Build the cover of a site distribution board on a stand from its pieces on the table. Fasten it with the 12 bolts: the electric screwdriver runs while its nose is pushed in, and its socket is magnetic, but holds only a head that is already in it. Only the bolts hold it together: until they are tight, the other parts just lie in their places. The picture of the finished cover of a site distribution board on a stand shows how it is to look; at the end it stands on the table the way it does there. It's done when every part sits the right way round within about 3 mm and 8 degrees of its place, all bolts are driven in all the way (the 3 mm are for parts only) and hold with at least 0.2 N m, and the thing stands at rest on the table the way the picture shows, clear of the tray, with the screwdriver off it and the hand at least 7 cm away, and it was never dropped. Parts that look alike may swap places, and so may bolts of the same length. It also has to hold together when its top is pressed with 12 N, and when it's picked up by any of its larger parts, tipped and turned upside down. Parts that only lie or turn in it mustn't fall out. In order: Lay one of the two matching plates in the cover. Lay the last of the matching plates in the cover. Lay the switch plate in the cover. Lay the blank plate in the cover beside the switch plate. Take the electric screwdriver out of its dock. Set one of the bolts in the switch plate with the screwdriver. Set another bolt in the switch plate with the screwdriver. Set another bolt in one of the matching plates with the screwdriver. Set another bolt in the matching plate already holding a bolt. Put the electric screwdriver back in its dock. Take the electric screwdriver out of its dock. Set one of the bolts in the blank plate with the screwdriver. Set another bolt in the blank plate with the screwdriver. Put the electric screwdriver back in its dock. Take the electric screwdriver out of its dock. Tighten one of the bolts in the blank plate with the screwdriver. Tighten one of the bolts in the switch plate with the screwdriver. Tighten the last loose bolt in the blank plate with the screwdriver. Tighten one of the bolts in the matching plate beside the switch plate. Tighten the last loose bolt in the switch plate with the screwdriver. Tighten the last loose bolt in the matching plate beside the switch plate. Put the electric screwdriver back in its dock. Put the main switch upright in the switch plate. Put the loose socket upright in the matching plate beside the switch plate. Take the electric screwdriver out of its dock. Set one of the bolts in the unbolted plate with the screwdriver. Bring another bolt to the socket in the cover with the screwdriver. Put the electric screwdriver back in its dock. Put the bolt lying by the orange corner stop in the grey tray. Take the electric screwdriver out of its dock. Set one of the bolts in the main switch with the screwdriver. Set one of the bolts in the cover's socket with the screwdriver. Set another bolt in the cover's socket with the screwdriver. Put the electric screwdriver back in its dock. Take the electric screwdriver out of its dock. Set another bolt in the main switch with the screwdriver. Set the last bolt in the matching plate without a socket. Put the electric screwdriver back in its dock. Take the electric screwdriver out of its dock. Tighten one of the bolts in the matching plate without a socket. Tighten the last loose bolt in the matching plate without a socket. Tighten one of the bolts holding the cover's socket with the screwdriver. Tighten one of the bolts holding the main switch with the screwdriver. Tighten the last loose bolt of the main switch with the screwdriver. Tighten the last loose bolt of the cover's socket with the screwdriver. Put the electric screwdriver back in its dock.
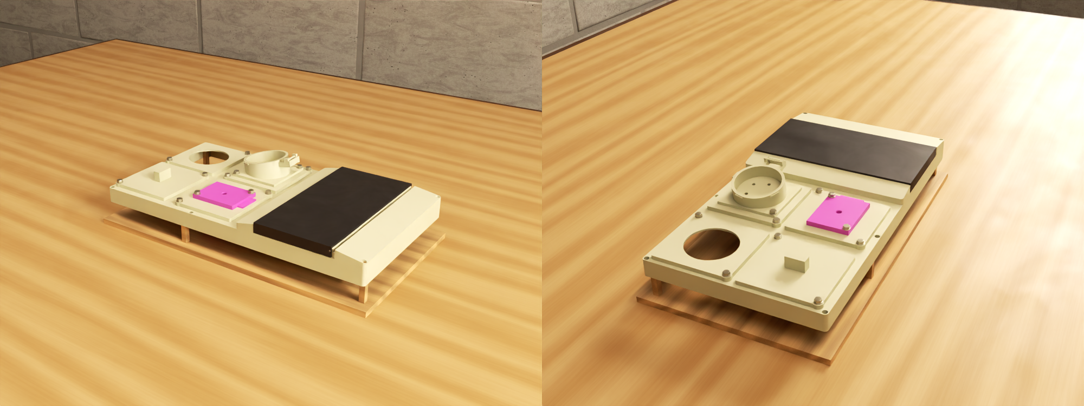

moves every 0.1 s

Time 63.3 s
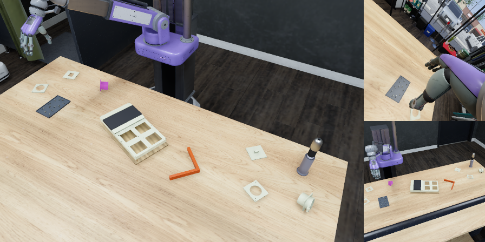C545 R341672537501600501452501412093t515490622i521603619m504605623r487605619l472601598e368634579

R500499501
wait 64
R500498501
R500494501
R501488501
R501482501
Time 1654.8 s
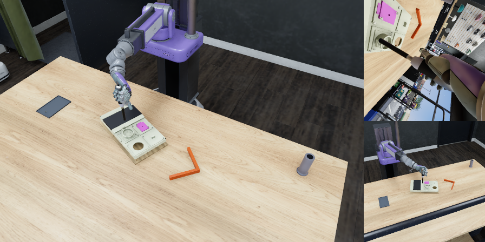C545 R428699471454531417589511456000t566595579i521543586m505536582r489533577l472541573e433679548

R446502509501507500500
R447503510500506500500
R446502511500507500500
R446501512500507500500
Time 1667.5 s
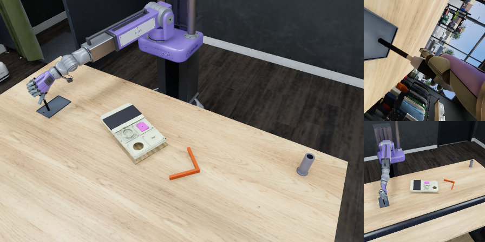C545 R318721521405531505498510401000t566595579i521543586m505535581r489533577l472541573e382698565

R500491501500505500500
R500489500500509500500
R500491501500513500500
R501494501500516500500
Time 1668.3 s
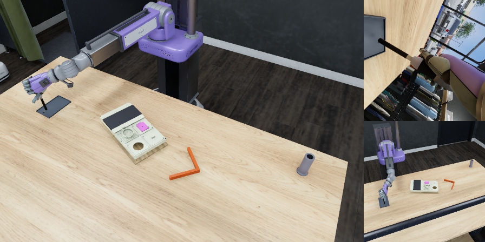C545 R318717523415530543458510410000t566595579i521543586m505535581r489533577l472541573e386695549

R500497502500519500500
R501498501500518500500
R502498500500518500500
R503498500500519499500
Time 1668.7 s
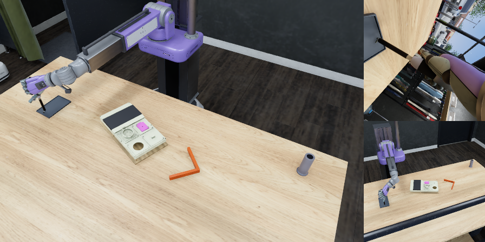C545 R319717524429530564436510424000t566595579i521543586m505535581r489533577l472541573e385695537

R504498499500519499500
R504499499500519500500
R503499500500519500500
R503499499500519499500
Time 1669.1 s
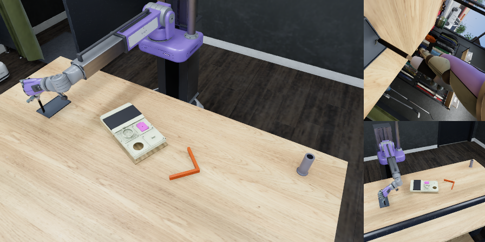C545 R321717524449530581417510444000t566595579i521543586m505535581r489533577l472541573e382695523

R503499499500518499500
R503499499500518500500
R502499500500515500500
R501499500500510499500
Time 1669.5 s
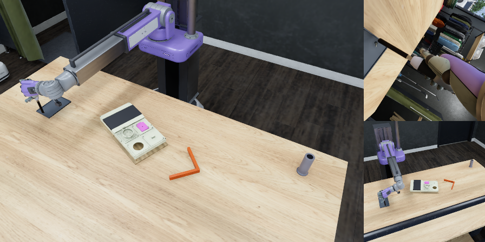C545 R323717524469529590407510465000t566595579i521543586m505535581r489533577l472541573e377695512

R501498501500506499500
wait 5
R500499501499500500500
hold
hold
hold
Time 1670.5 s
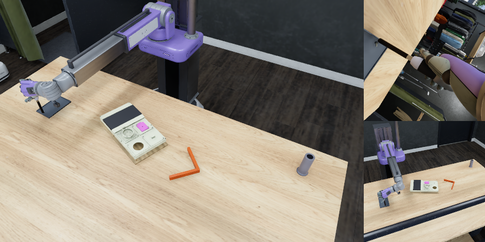C545 R323717524472529591406511468000t566595579i521543586m505535581r489533577l472541573e376695510

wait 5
R499500503
R498502507
R497503509
R498503509
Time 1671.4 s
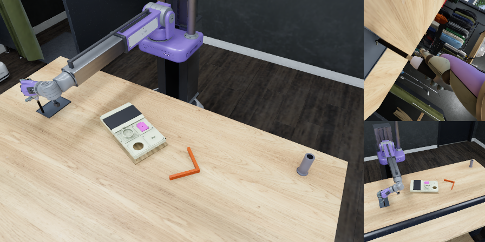C545 R322718526472529591406511468000t566595579i521543586m505535581r489533577l472541573e375696512

R499503506
R500502503
R500502501
hold
